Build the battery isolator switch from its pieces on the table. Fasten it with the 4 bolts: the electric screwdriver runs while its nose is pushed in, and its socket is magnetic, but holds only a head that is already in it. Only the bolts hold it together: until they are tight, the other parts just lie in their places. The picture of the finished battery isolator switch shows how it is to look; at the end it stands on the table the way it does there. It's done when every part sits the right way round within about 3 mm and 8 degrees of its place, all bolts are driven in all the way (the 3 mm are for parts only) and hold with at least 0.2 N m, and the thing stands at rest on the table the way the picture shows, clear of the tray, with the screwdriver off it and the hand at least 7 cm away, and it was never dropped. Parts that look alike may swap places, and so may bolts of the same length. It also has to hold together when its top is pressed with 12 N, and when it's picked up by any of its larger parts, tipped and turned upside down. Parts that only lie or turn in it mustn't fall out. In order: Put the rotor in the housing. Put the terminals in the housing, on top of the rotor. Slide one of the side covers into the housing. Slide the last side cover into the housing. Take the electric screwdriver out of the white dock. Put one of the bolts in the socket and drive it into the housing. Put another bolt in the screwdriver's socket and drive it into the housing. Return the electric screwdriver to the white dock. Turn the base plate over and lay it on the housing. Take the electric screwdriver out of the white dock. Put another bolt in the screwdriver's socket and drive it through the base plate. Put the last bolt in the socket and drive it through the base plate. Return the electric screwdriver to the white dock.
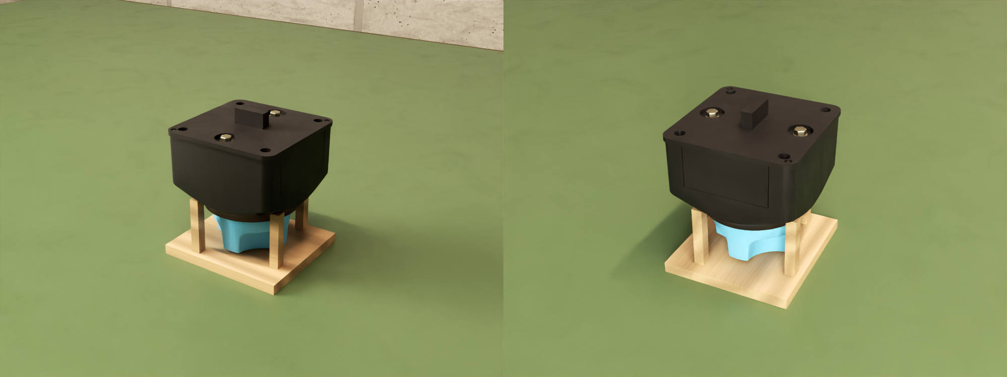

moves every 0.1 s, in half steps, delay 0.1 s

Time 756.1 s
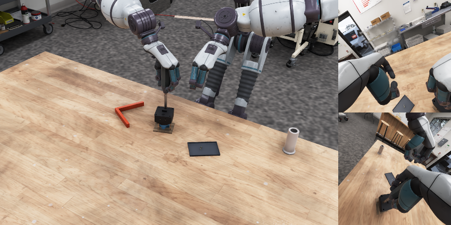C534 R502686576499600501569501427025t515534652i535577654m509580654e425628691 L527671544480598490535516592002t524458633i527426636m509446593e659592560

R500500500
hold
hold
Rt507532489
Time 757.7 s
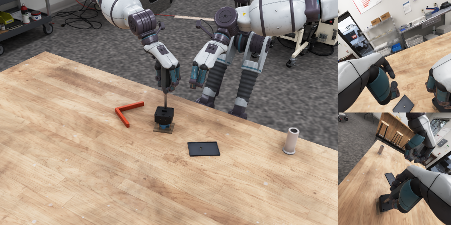C534 R502687576499600500569500427024t513534652i535576654m509580654e426629691 L527671545480597490535517592002t524458633i527426636m509446593e659592560

hold
hold
hold
hold
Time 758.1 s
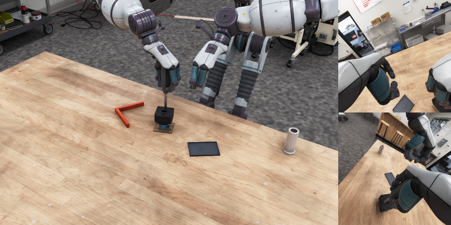C534 R502687576499600500569501427024t514534652i535576654m509580654e426629691 L527671545480598490535517592002t524458633i527426636m509446593e659592560

hold
hold
hold
hold
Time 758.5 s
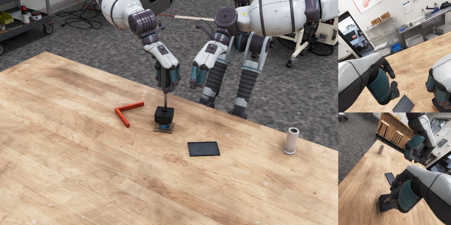C534 R502687576499600500569501427024t514534652i535576654m509580654e426629691 L527671545480598490535517592002t524458633i527426636m509446593e659592560

hold
hold
hold
hold
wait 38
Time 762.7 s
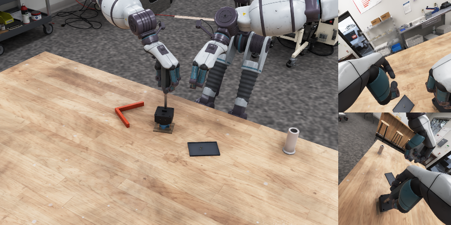C534 R502687576499600500569501427024t514534652i535576654m509580654e426629691 L527671544480597490535517592002t524458633i527426636m509446593e659592560

hold
hold
hold
hold
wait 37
